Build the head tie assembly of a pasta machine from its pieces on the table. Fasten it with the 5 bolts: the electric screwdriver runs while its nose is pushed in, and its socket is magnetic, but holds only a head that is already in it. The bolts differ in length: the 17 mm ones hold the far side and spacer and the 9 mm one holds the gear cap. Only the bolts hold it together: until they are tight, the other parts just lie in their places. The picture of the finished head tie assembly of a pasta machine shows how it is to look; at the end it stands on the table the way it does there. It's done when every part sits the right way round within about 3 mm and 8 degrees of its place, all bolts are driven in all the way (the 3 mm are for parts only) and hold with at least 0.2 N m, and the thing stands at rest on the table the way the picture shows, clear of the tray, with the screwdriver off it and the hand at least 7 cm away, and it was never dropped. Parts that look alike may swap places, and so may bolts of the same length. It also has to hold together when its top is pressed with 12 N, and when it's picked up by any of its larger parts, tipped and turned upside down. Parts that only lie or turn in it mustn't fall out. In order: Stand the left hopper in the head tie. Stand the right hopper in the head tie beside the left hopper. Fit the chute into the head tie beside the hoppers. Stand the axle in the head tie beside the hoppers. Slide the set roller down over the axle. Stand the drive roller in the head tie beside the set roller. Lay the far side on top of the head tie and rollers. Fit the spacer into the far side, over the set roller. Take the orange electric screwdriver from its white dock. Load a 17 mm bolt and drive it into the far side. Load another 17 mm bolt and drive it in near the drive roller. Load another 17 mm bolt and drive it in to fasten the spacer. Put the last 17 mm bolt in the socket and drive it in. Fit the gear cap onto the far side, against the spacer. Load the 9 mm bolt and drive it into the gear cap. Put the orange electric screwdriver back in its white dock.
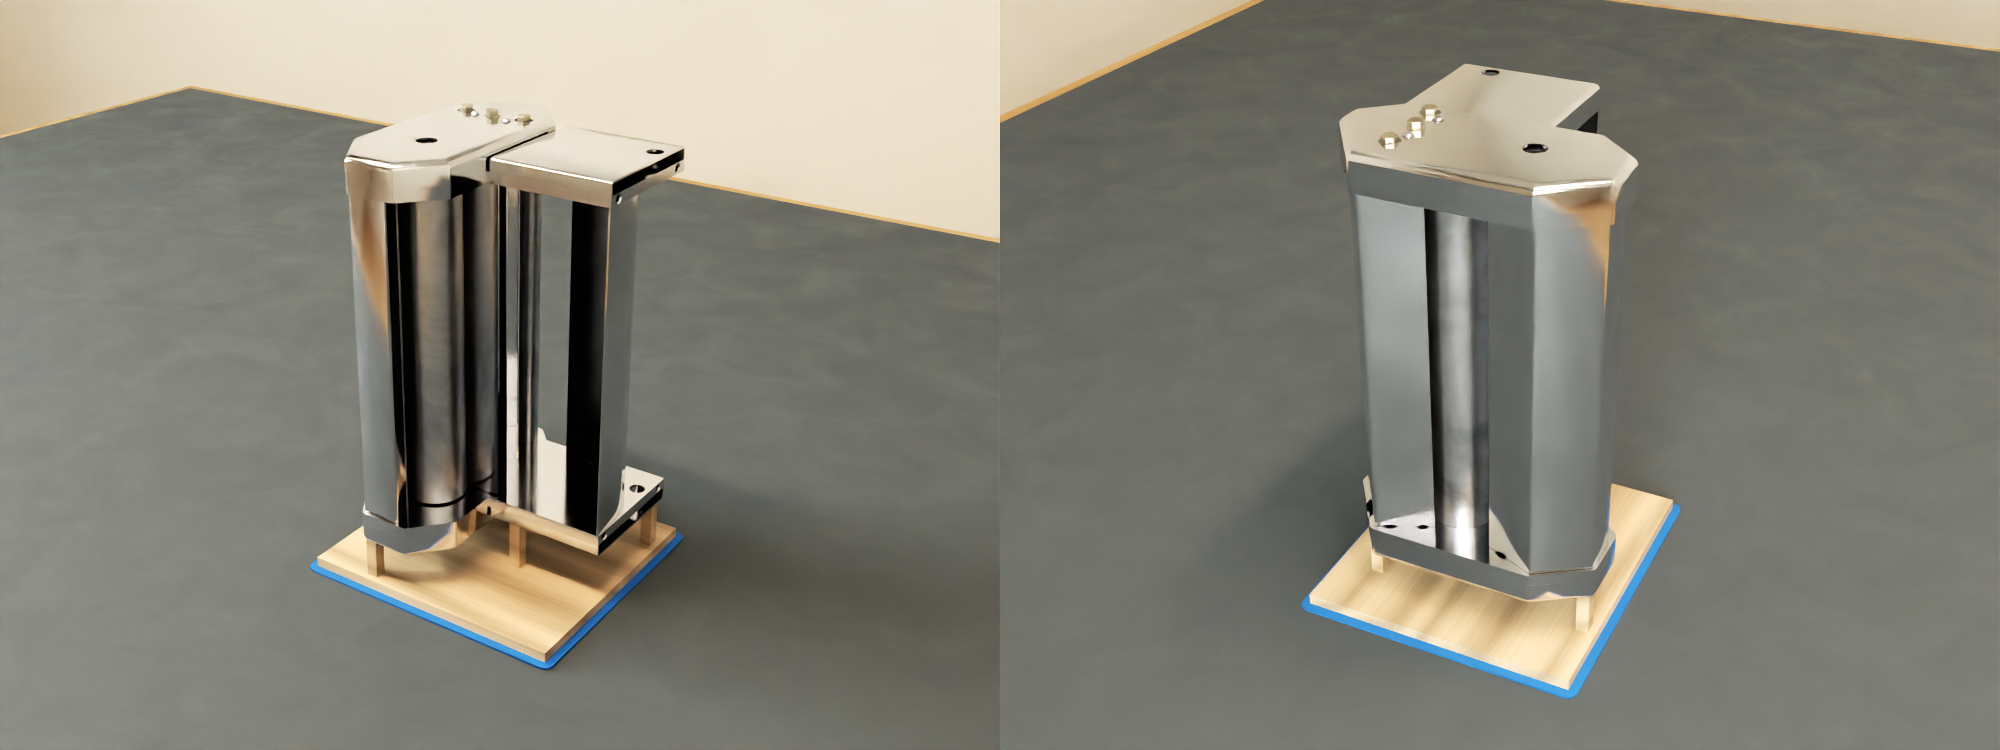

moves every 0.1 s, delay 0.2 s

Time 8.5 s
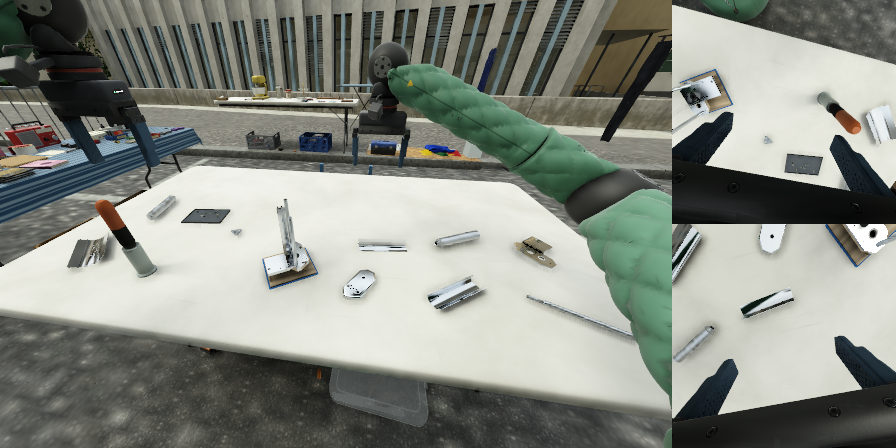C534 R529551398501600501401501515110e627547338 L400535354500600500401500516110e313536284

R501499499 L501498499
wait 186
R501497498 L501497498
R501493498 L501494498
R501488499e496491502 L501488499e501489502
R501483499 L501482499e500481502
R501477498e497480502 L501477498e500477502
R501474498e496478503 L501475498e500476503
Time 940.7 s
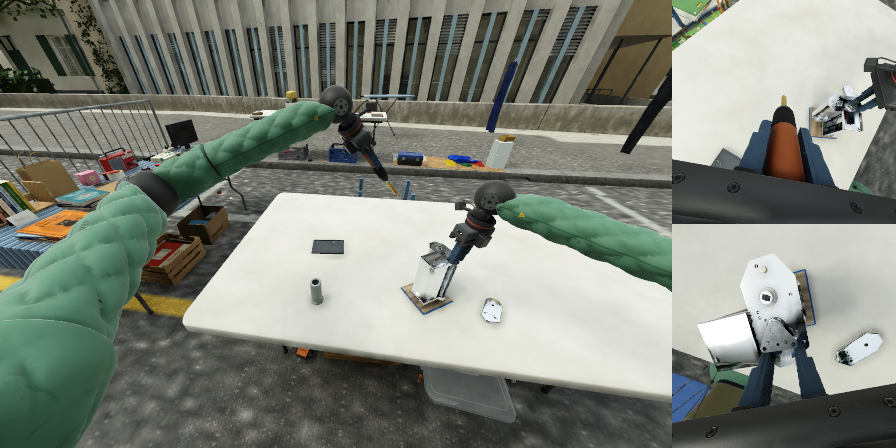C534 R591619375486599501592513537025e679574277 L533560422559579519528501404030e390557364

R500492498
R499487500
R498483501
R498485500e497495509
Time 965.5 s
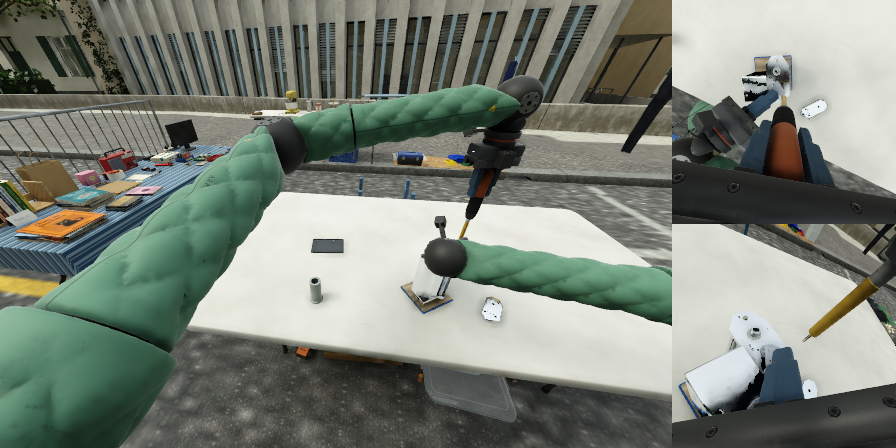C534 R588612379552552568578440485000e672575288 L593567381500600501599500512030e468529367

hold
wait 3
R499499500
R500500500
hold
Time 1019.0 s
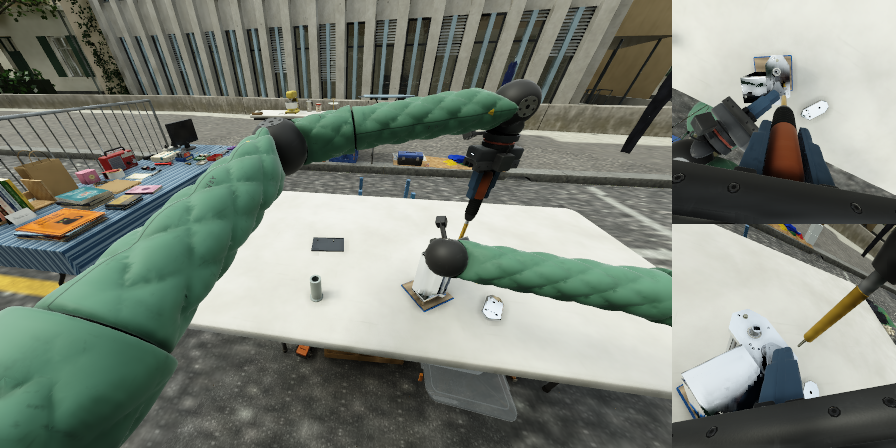C534 R589612380552550569578440484000e673575288 L594568382500600501599500512030e469530368

hold
hold
hold
hold
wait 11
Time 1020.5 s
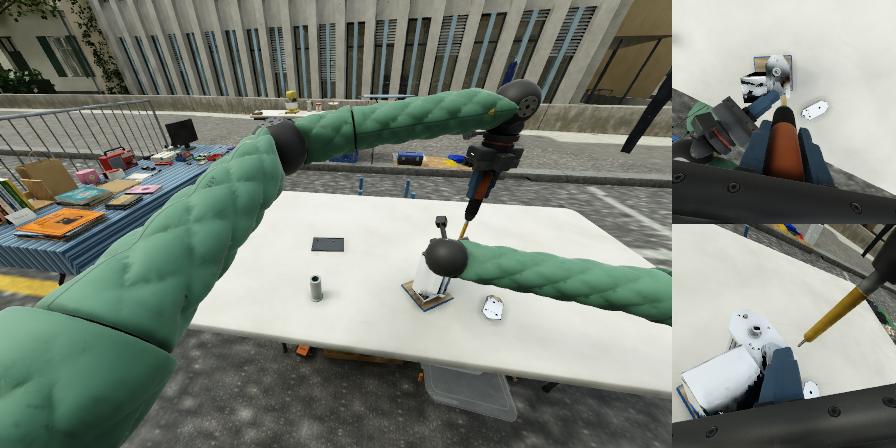C534 R589612380552550569578440484000e673575288 L594568382500600501599500512030e469530368

hold
hold
hold
hold
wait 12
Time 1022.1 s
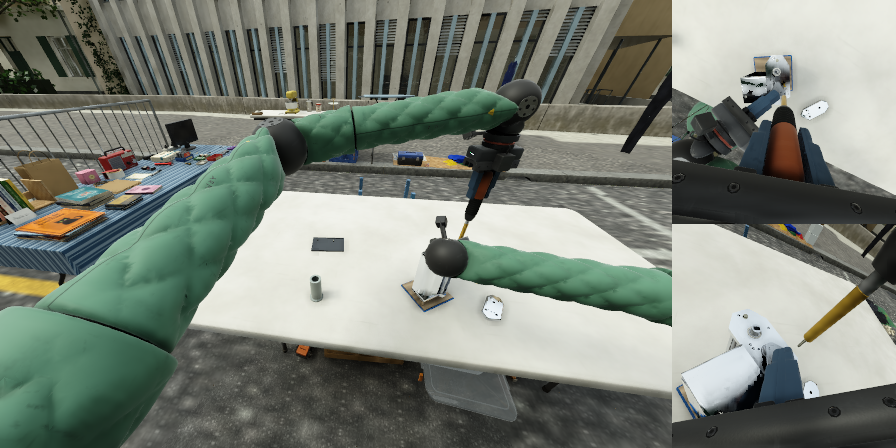C534 R589612380552550569578440484000e673575288 L594568382500600501599500512030e469530368

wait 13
R501507500
hold
hold
hold
hold
hold
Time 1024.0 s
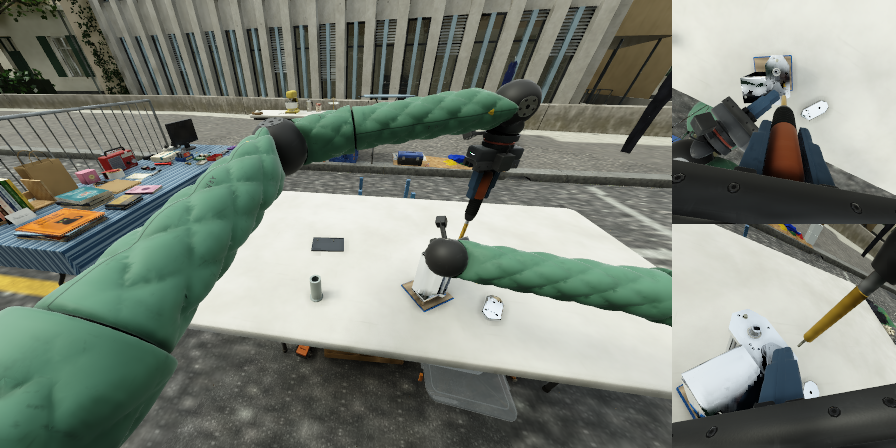C534 R589612380553550569578440484000e673575288 L594568381500600501599500512030e469530368

hold
hold
hold
hold
R500507500
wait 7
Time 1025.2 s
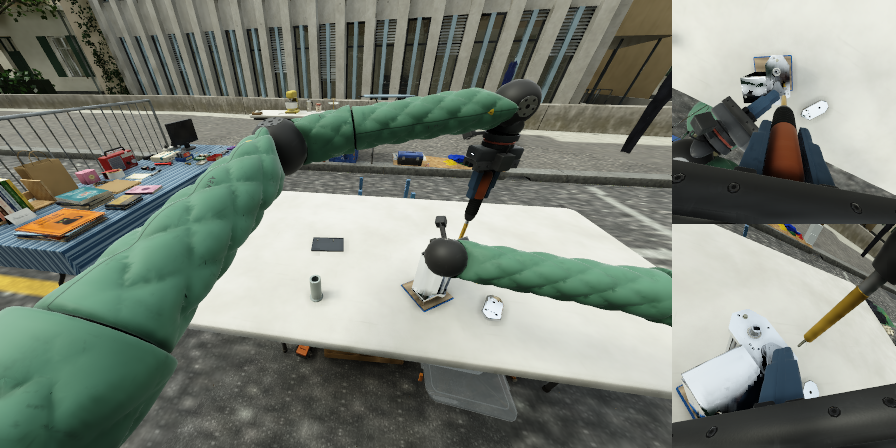C534 R589612380553550569578439484000e673575288 L594568381500600501599500512030e468530368

hold
hold
hold
hold
R499507500
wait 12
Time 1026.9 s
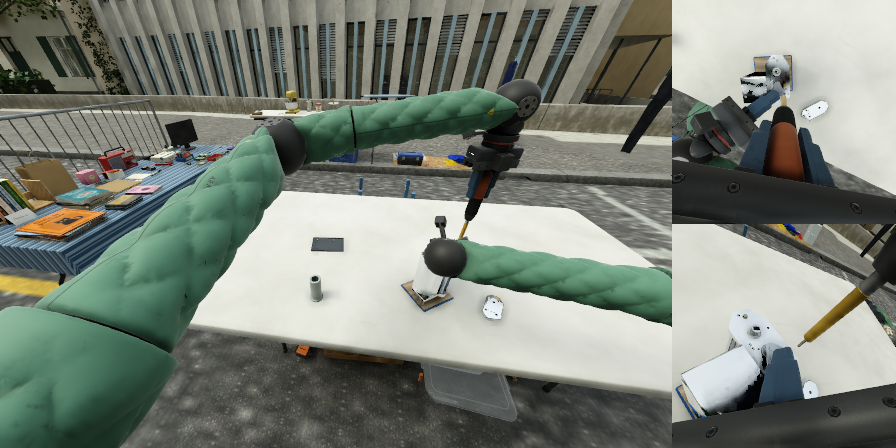C534 R589612380553550569578439484000e673576289 L593568381500600501599500512030e468530368

hold
hold
hold
hold
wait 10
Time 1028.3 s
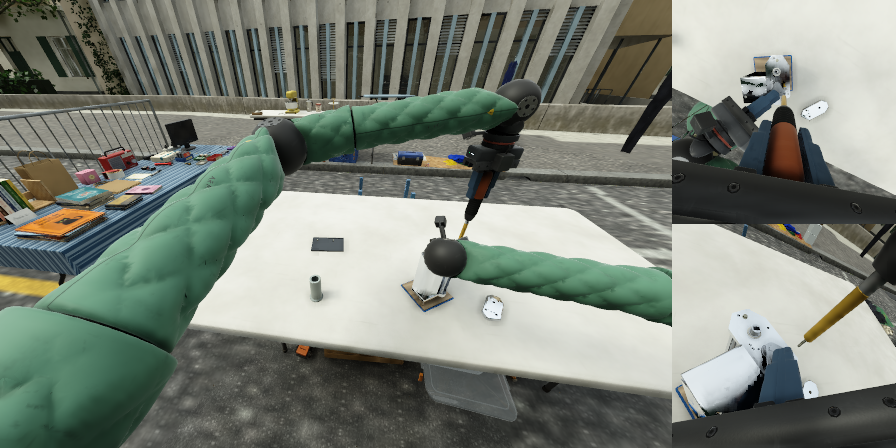C534 R589612380553550569578439484000e672576289 L593568381500600501599500512030e468530368

hold
hold
hold
hold
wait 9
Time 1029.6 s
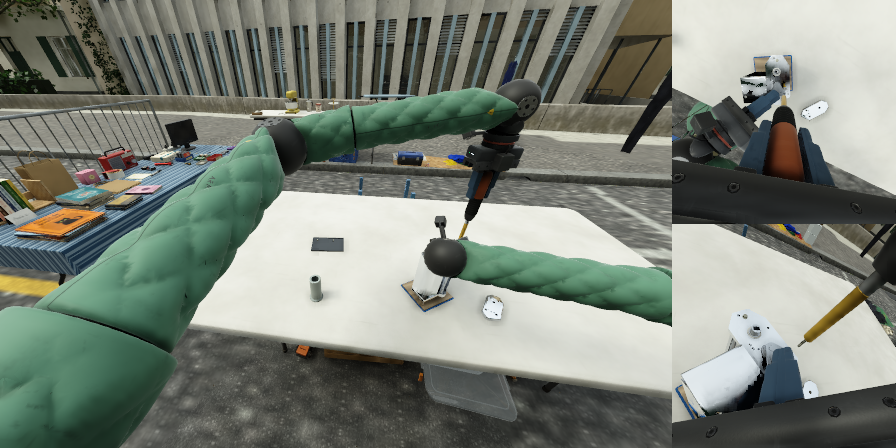C534 R589612380553550569578439484000e672576289 L593568381500600501599500512030e468530368

hold
hold
hold
hold
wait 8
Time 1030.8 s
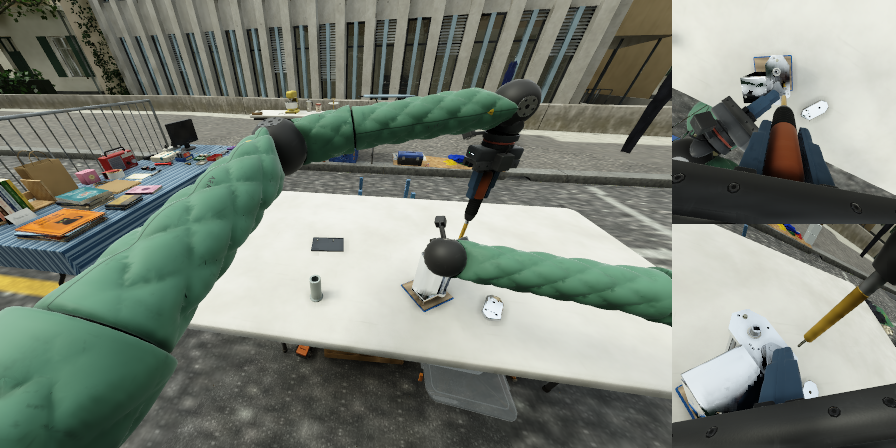C534 R589612380553550569578439484000e672576289 L593568381500600501599500512030e468530368

hold
hold
hold
hold
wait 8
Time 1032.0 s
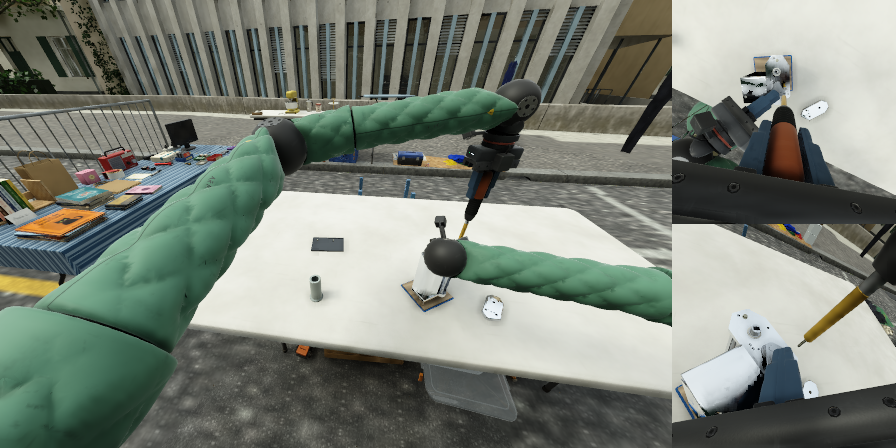C534 R589612380553550569578439484000e672576289 L593568381500600501599500512030e468530368

hold
hold
hold
hold
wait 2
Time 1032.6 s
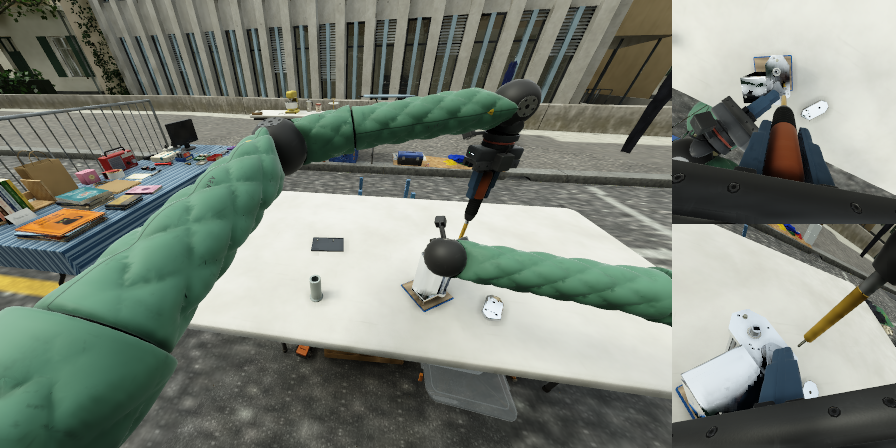C534 R589612380553550569578439484000e672576289 L593568381500600501599500512030e468530368

hold
hold
hold
hold
hold
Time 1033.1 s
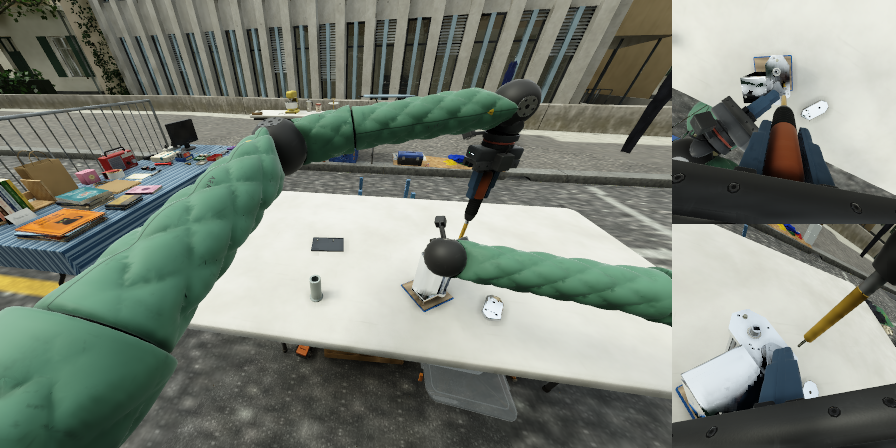C534 R589612380553550569578439484000e672576289 L593568381500600501599500512030e468530368

hold
hold
hold
hold
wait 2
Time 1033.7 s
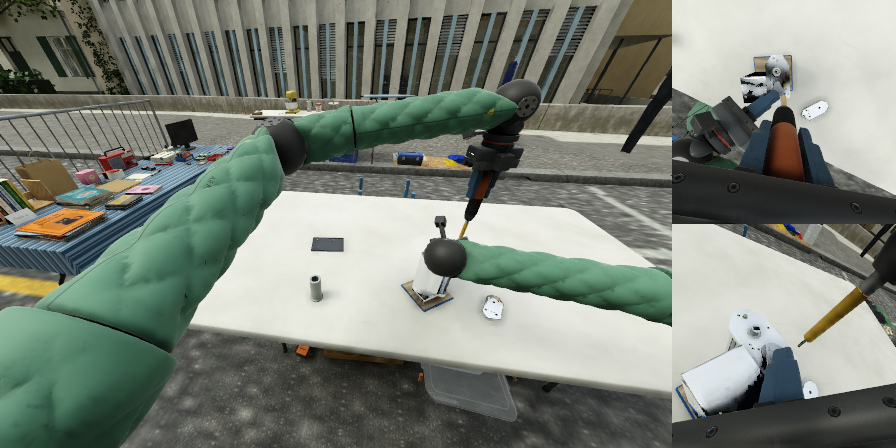C534 R589612380553550569578439484000e672576289 L593568381500600501599500512030e468530368

hold
hold
hold
R499507499
hold
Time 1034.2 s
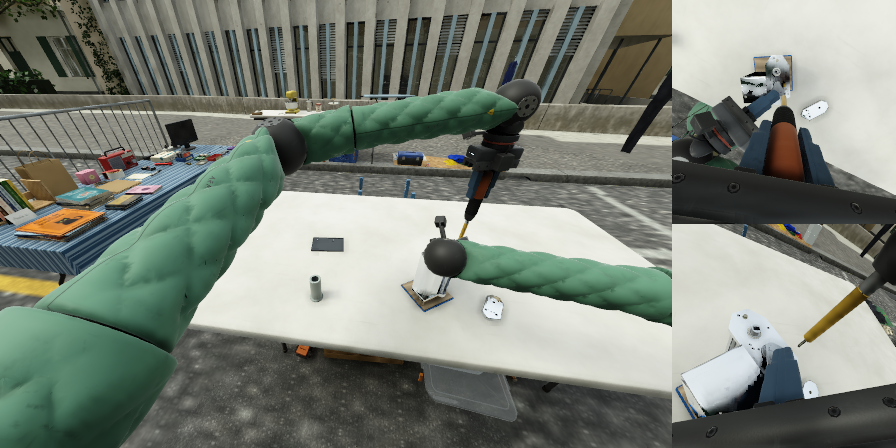C534 R589612380553550569578439484000e672576289 L593568381500600501599500512030e468530368

hold
hold
R498507499
hold
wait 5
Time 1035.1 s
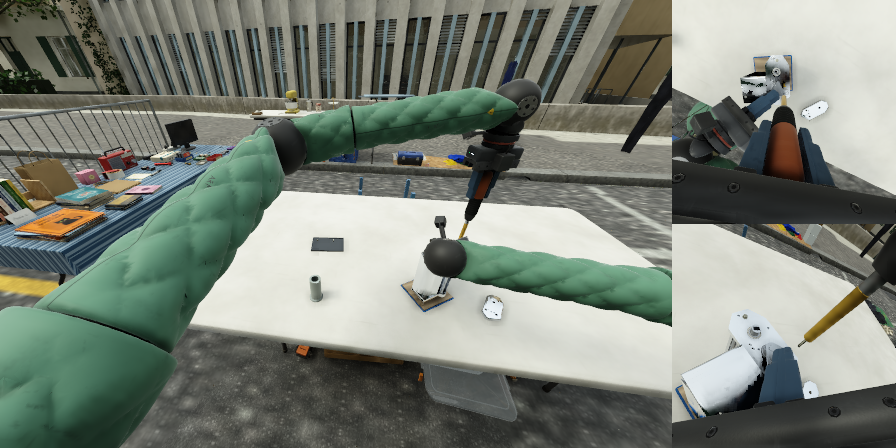C534 R589612380553550569578439484000e672576289 L593568381500600501599500512030e468530368

hold
R499507499
hold
R500507500
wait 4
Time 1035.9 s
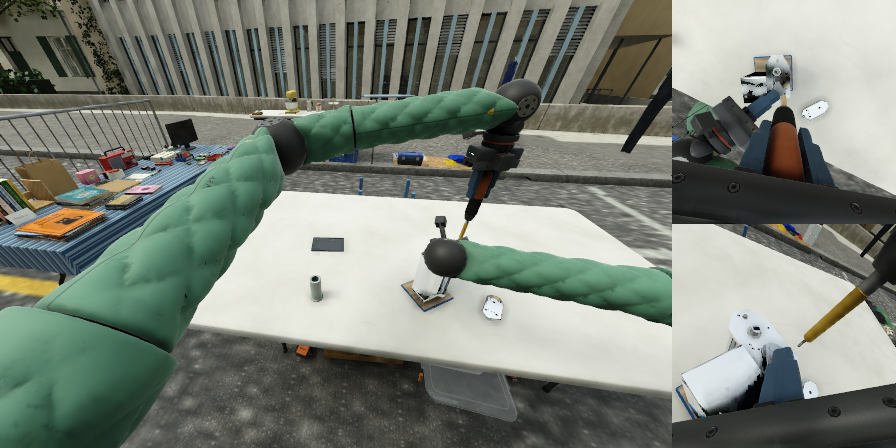C534 R589612380553550569578439484000e673576289 L594568381500600501599500512030e468530368

hold
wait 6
R499507499
hold
hold
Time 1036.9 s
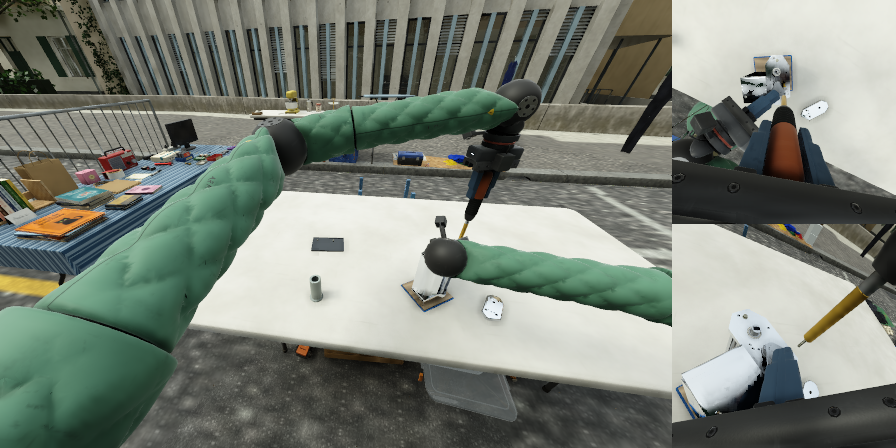C534 R589612380553550569578439484000e673576289 L594568381500600501599500512030e468530368

hold
hold
hold
hold
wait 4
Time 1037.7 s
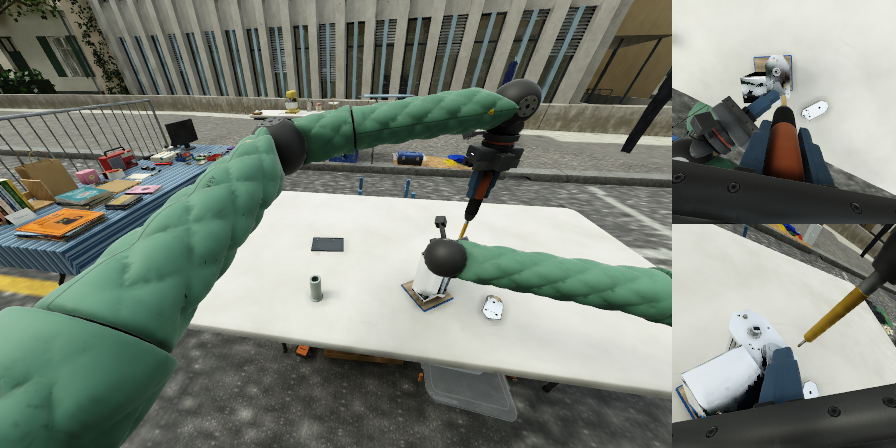C534 R589612380553550569578439484000e673576288 L593568381500600501599500512030e468530368

hold
hold
hold
hold
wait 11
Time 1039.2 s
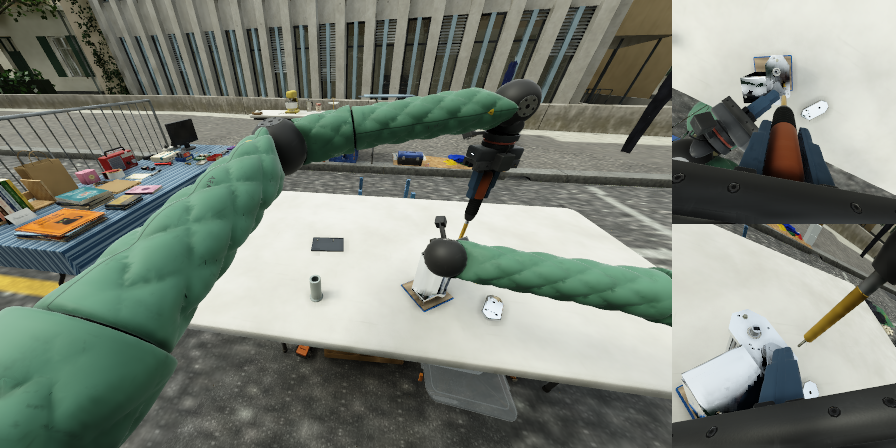C534 R589612380553550569578439484000e673576288 L593568381500600501599500512030e468530368

hold
L499501499
L498505499
L498507499
L499507498
L499505498
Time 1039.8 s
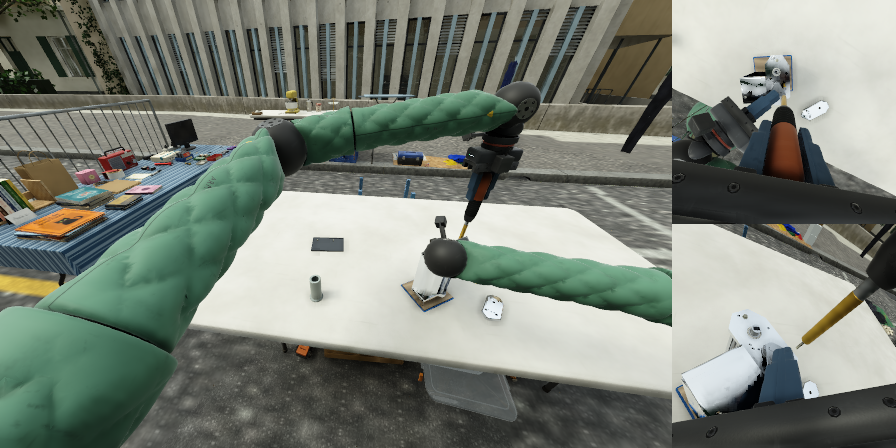C534 R589612380553550569578439484000e673576288 L593569381500600501599500512030e468531368

hold
hold
hold
hold
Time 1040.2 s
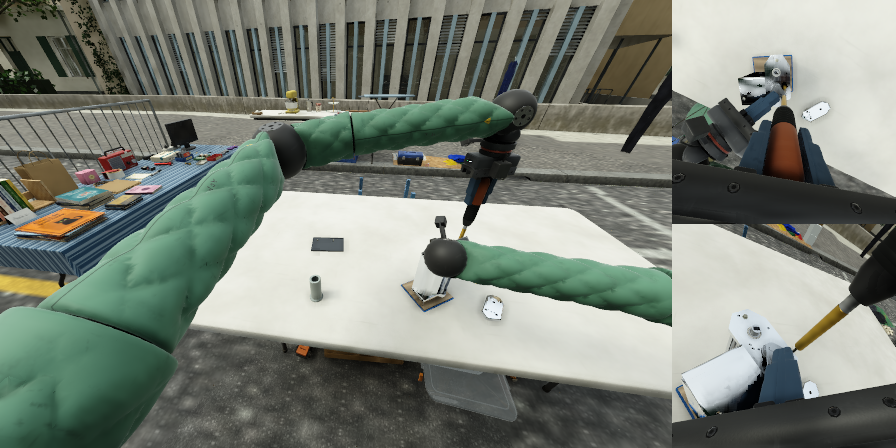C534 R589612380553550569578439484000e673576288 L593572381500600501599500512030e468532369

hold
hold
hold
hold
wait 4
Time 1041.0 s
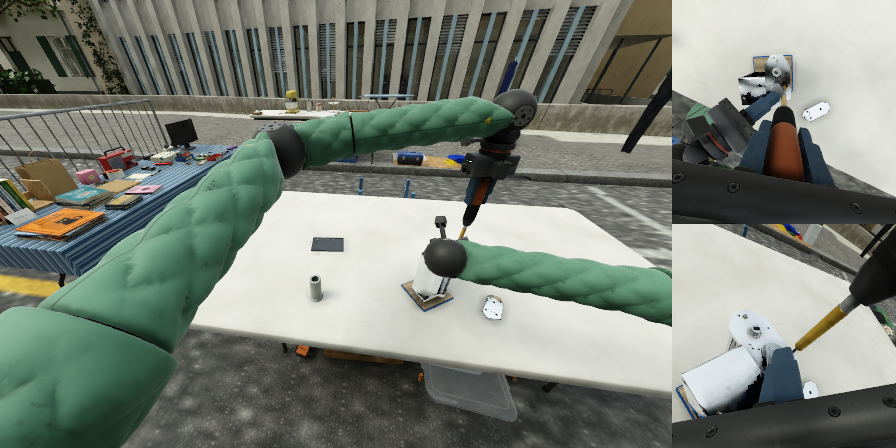C534 R589612380553550569578439484000e673576288 L593572381500600501599500512030e468532369

hold
hold
hold
hold
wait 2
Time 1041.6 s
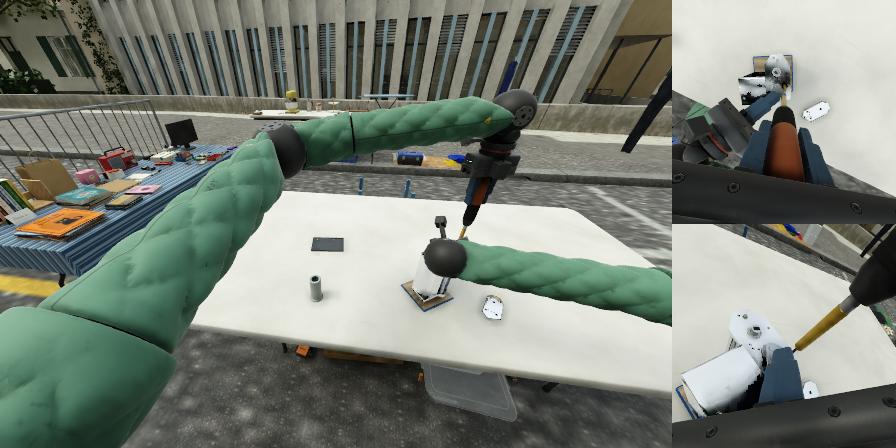C534 R589612380553550569578439484000e673576288 L593572381500600501599500512030e468532369

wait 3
L498499498
hold
L499499499
hold
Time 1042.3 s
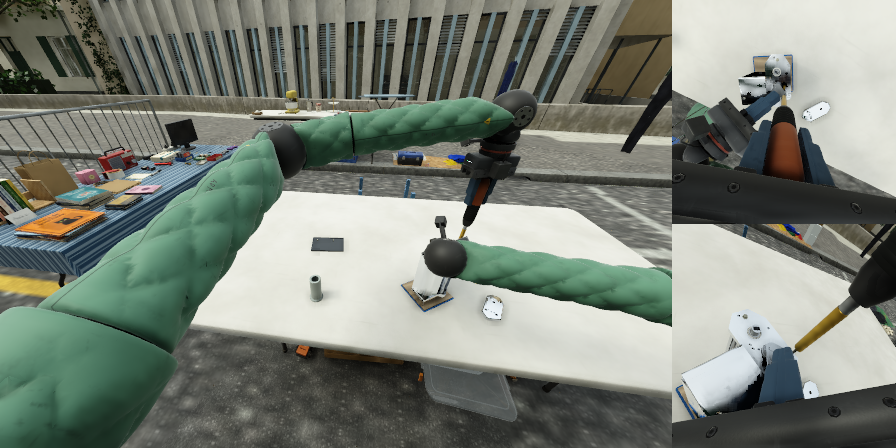C534 R589612380553550569578439484000e673576288 L593572381500600501599500512030e467533369

L499499499
L499499499
L499500500
L499500499
R499499499500500500500 L499498499
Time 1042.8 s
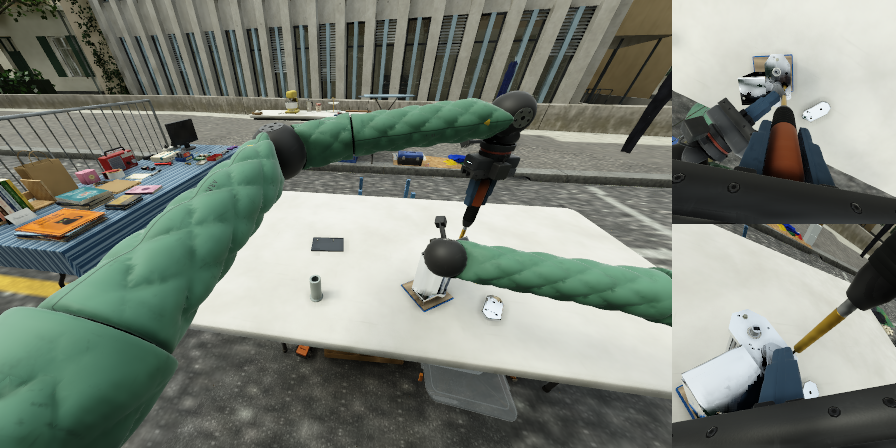C534 R589612380553550569578439484000e673576288 L593573381500600501599500512030e468533369

hold
hold
R499500499
hold
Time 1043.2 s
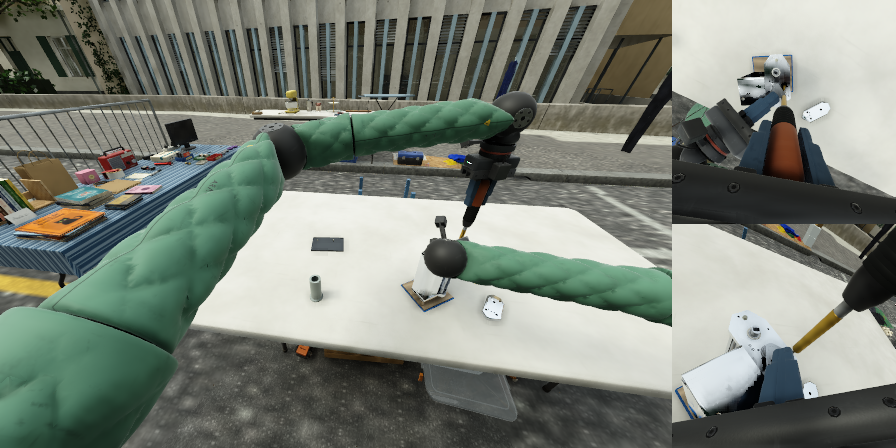C534 R589611380553549569578439483000e672575288 L593573381500600501599500512030e468533368

hold
hold
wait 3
L499496499
L498494499
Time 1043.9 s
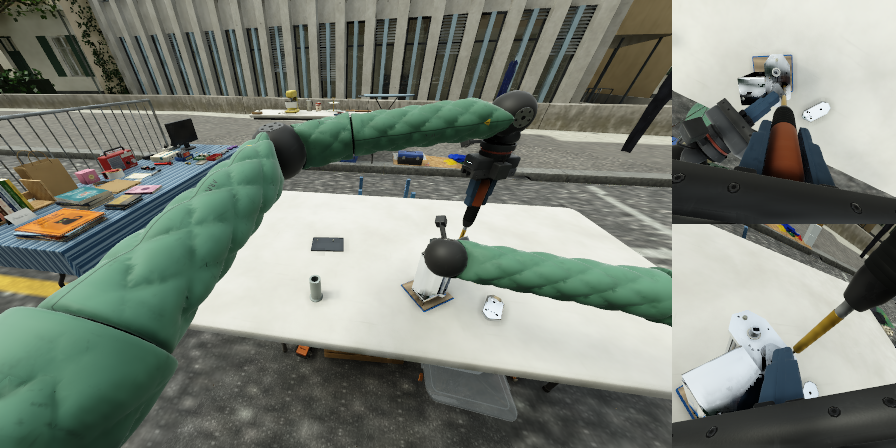C534 R589611380553549569578439484000e672575288 L593573381500600501599500512030e467533368

hold
hold
hold
hold
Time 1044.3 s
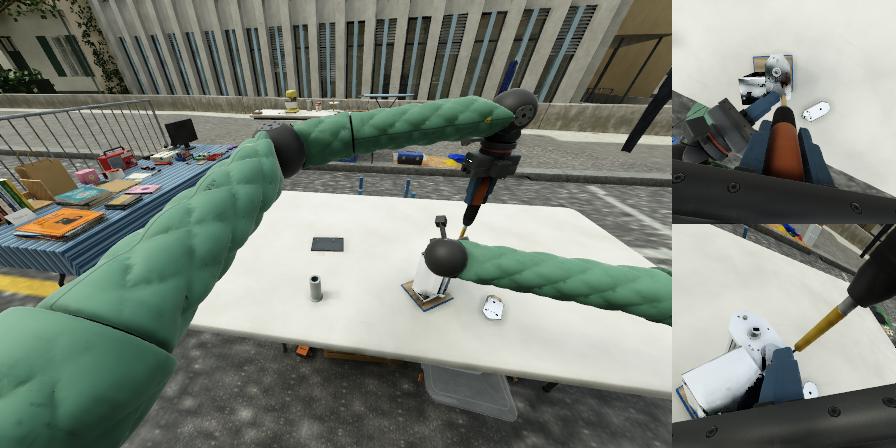C534 R589611380553549569578439484000e672575288 L593572381500600501599500512030e467532368

hold
hold
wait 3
L499498499
hold
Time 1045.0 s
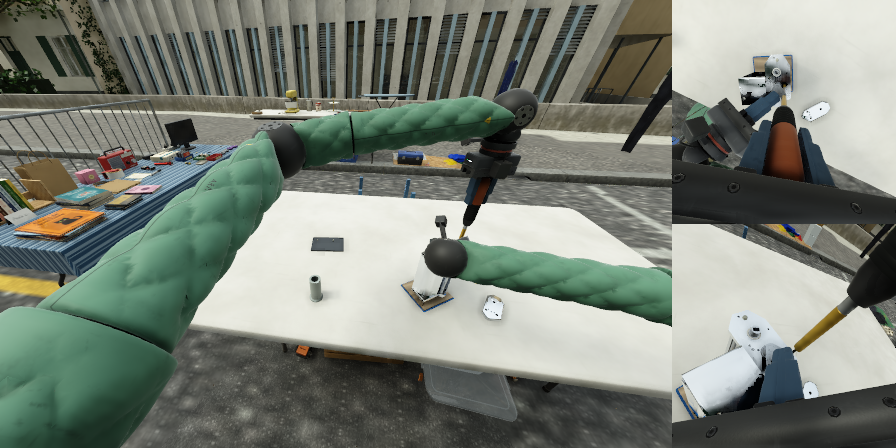C534 R589611380553549569578439484000e672575288 L593572381500600501599500512030e467532368

L499498499
L499498499
hold
hold
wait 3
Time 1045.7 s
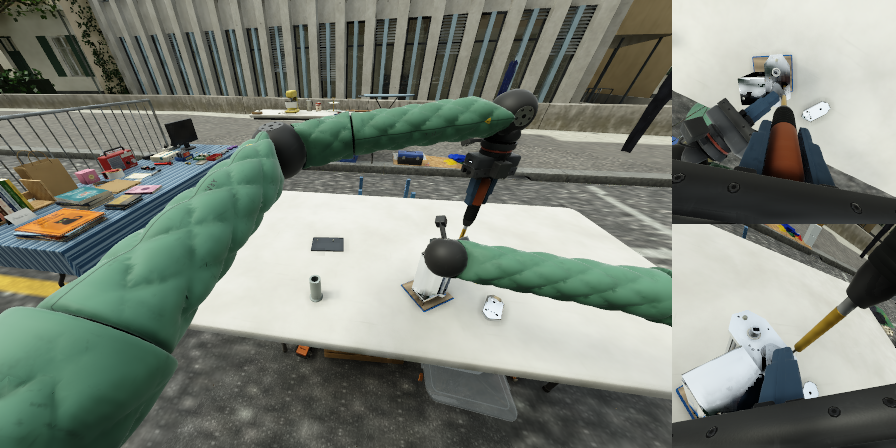C534 R589611380553549569578439484000e672575288 L593572381500600501599500512030e467532368

hold
hold
hold
hold
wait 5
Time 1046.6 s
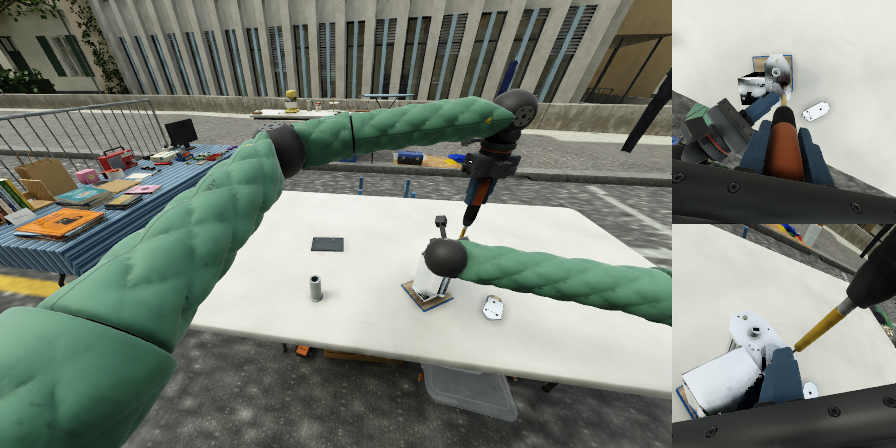C534 R589611380553549569578439484000e672575288 L593572381500600501599500512030e467532368

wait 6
L499498499
L499499499
hold
L498499499
L499499499
L499500499
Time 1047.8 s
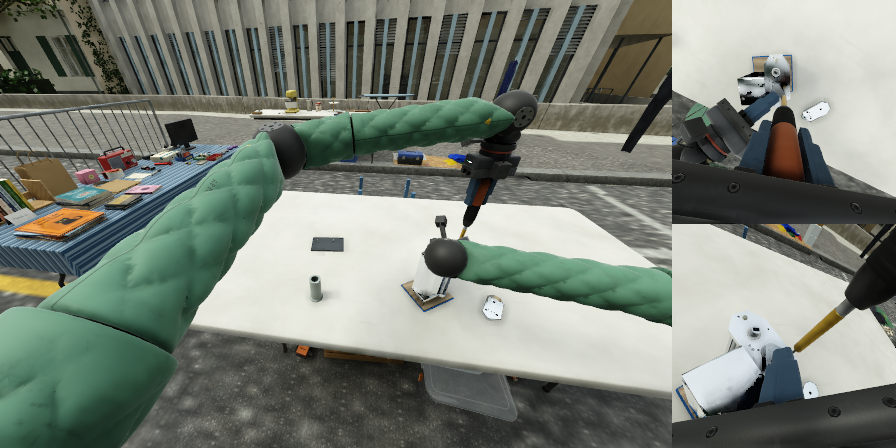C534 R589611380553549569578439484000e672575288 L593573381500600501599500512030e467533368

hold
hold
L498498498
hold
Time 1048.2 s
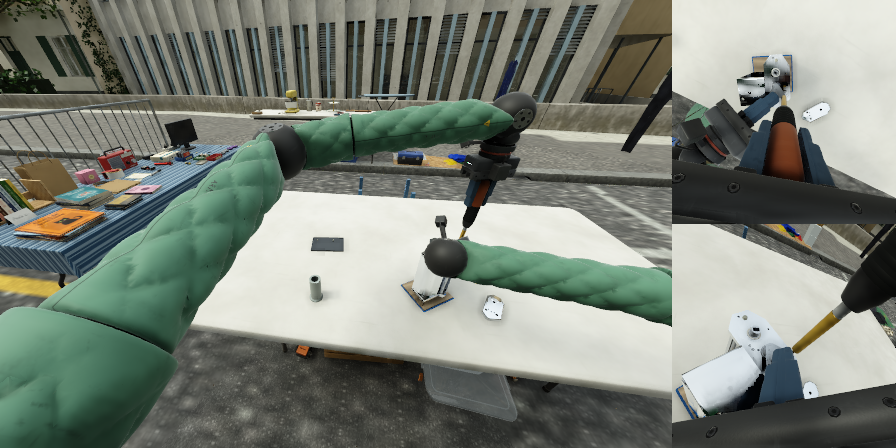C534 R589611380553549569578439484000e672575288 L593574381500600501599500512030e467533368

hold
L499498499
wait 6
L499500499
L499502499
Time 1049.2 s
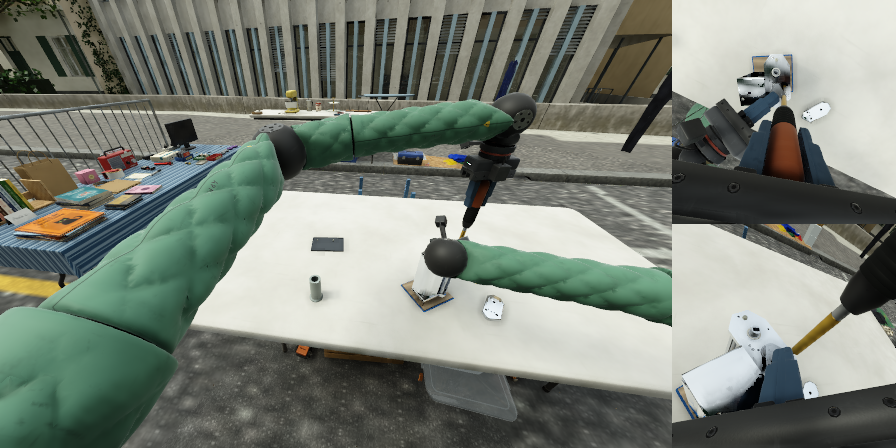C534 R589611380553549569578439484000e672575288 L593574381500600501599500512030e467533368

L499502499
L499502499
L499502499
L498503499
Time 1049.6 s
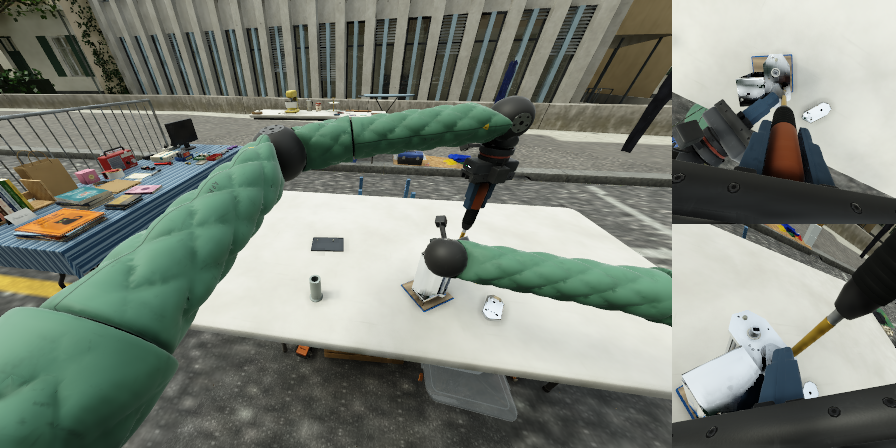C534 R589611380553549569578439484000e672575288 L593576381500600501599500512030e467534368

hold
hold
L499502499
hold
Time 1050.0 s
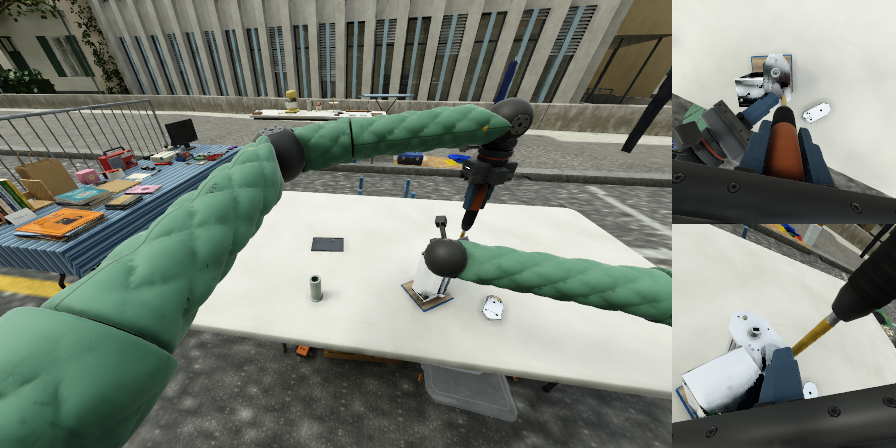C534 R589611380553549569578439484000e673576288 L593576381500600501599499512030e467534369

L499502499
hold
L499502499
hold
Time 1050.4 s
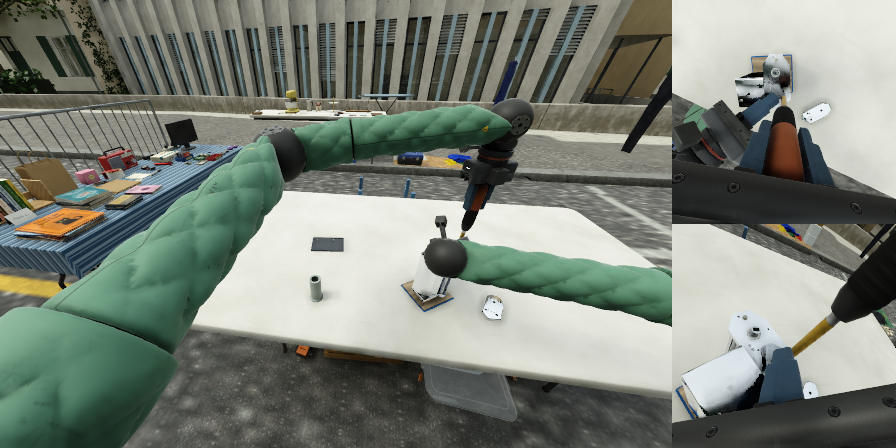C534 R589611380553549569578439484000e673576288 L594576381500600501599500512030e467535369

L499502499
hold
L499502499
hold
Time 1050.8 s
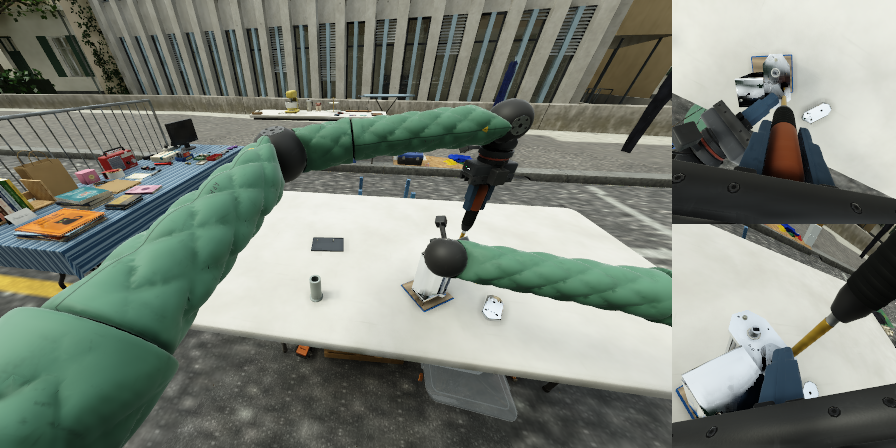C534 R589611380553549569578439484000e673575288 L594577381500600501599500512030e468535369

L498502499
hold
L499502499
L499502499
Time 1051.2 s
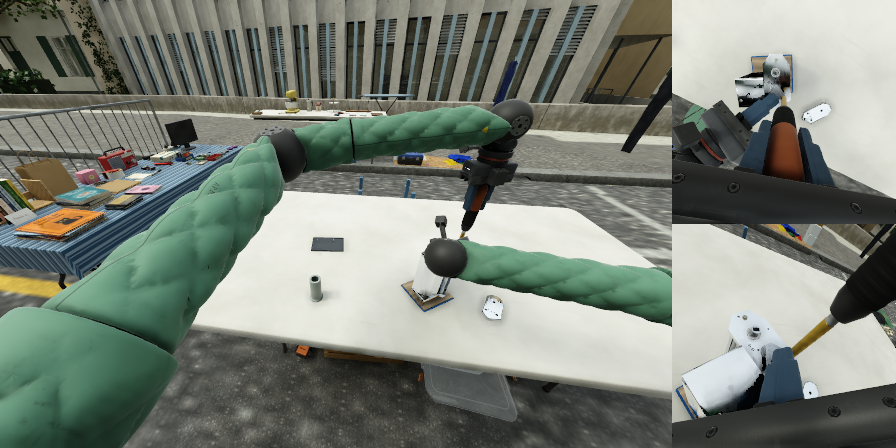C534 R589611380553549569578439484000e673575288 L594577381500600501599500512030e467535369

hold
L499502499
hold
L499502499
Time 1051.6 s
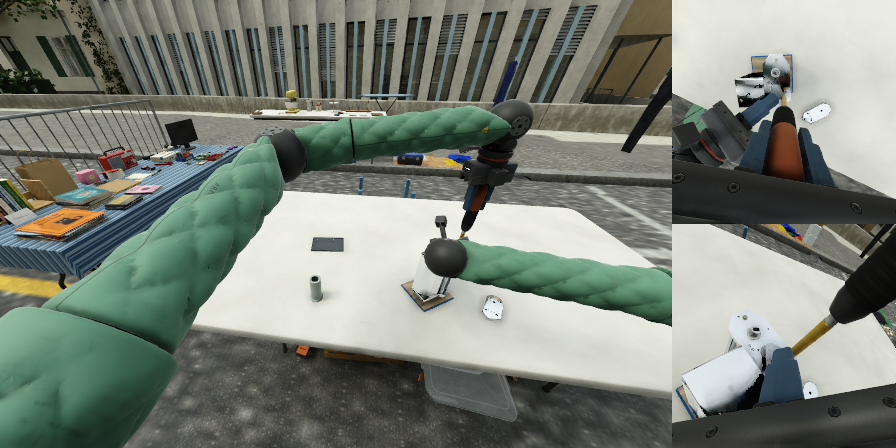C534 R589611380553549569578439484000e673575288 L594577381500600501599500512030e467535369

L498502499
hold
hold
L499503499
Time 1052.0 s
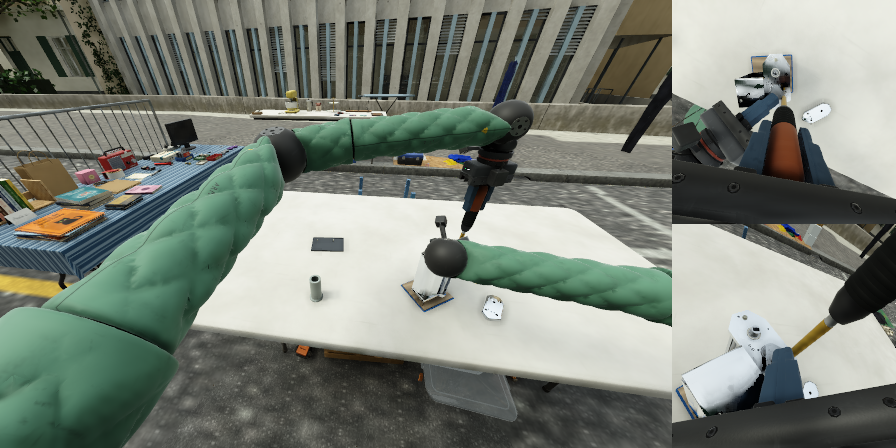C534 R589611380553549569578439484000e673575288 L594577381500600501599500512030e467535369

hold
L499502499
hold
hold
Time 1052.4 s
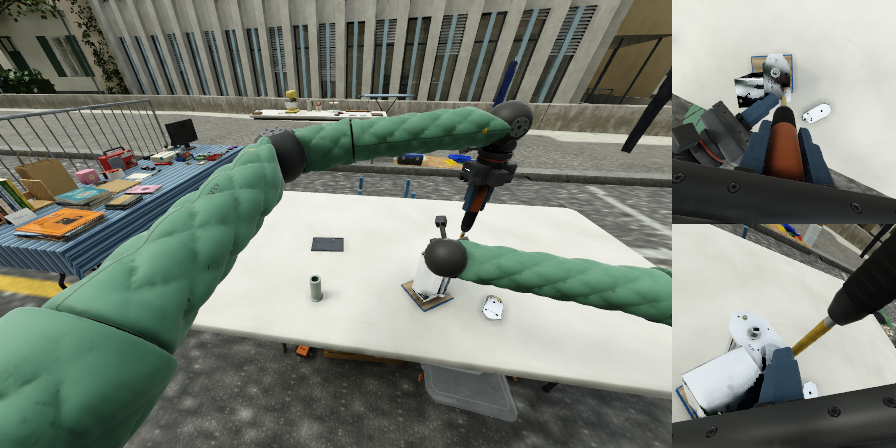C534 R589611380553549569578439484000e673576288 L594577381500600501599500512030e467535369

hold
hold
L499502499
L499503499
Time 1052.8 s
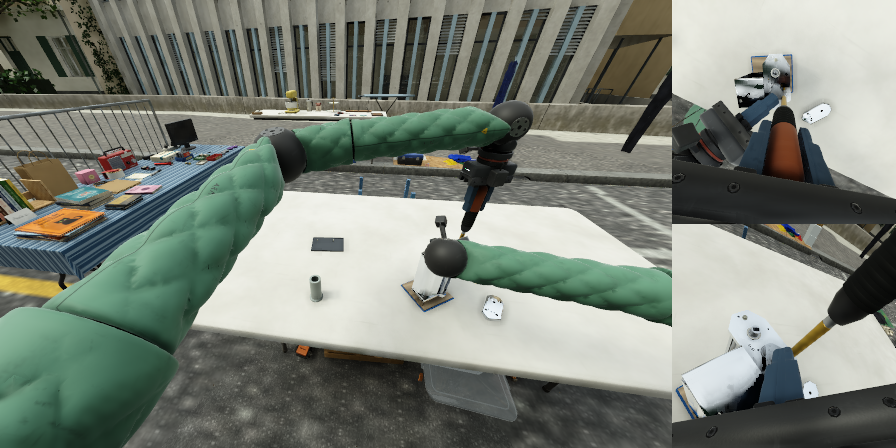C534 R589611380553549569578439484000e673575288 L594577381500600501599500512030e467535369

hold
hold
hold
hold
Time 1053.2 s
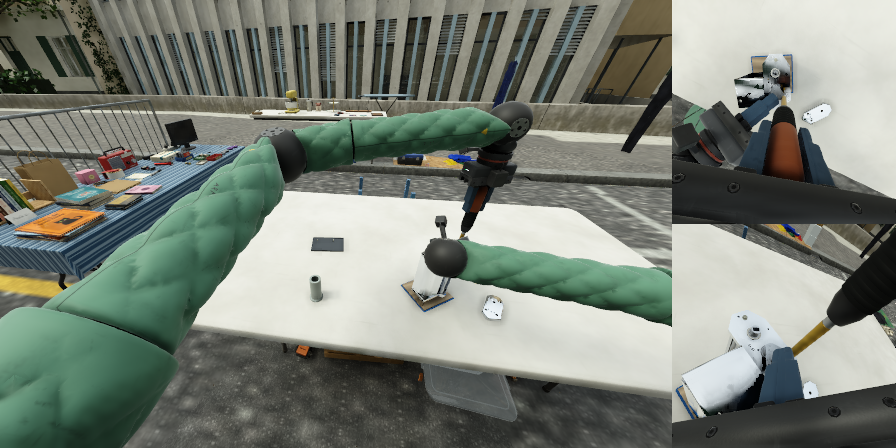C534 R589611380553549569578439484000e673576288 L594578381500600501599500512030e468535369

hold
hold
hold
L498502499
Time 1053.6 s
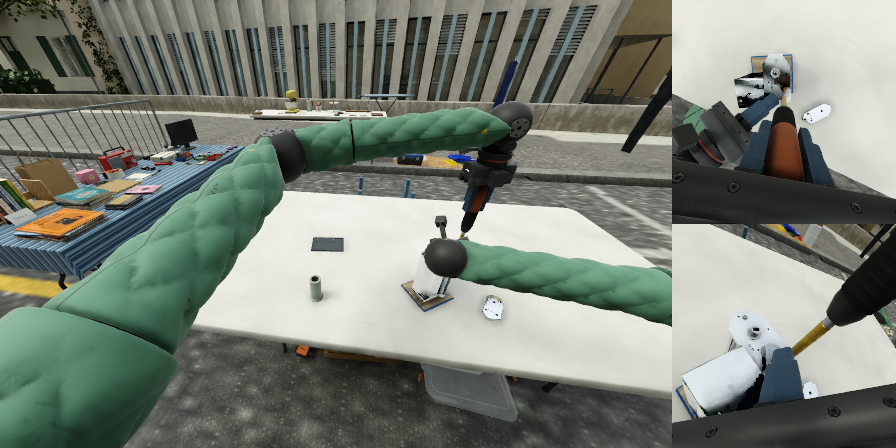C534 R589611380553549569578439484000e673575288 L594578381500600501599500512030e468535369

hold
L499502499
L499502499
hold
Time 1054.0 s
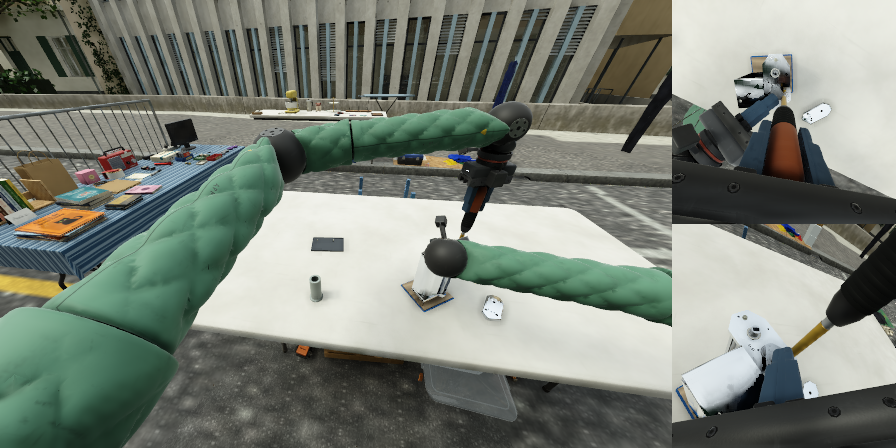C534 R589611380553549569578439484000e673575288 L594578381500600501599500512030e467535369

hold
hold
Le505491497
L499502499
